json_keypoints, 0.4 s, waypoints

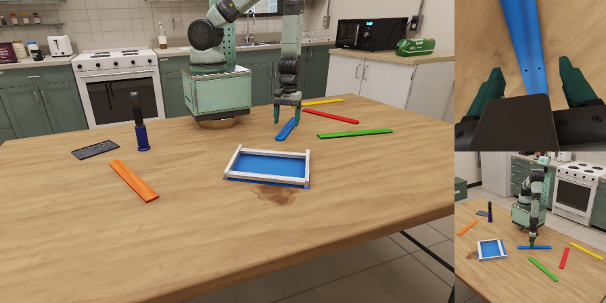R 222 227 42, 3 -3 -100, 71 70 0, 74. Camera 1168 -337 431, -86 28 -43, 32 95 -4
{"arm": {"points": [218.5, 230.7, 162.2, 188.8, 194.0, 42.2, 255.5, 260.3, 42.3]}}

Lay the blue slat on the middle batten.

{"arm": {"points": [213.7, 234.5, 138.8, 182.5, 203.5, 18.8, 245.1, 265.4, 18.8]}}
